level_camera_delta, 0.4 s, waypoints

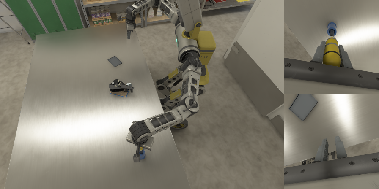R -115 811 1112, -17 98 -2, -11 0 99, 20. L -9 769 214, 1 100 3, -93 0 37, 31. Base. Camera 1743, 0 83 55, 100 0 0

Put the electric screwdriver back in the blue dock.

R500500500 L500557498499500500490 B500500500
